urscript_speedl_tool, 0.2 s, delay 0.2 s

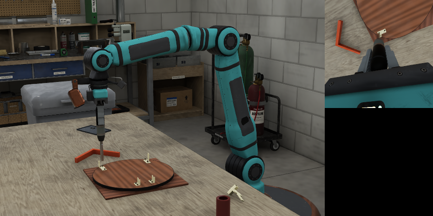R -235 443 1701, -1 100 0, 24 0 -97, 31. Camera 644, 0 23 97, 100 2 0

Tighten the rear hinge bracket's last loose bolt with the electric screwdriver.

speedl(in_tool([0.001, 0.002, 0.020, 0.00, 0.00, 0.00]), a=5)
rq_move(255)
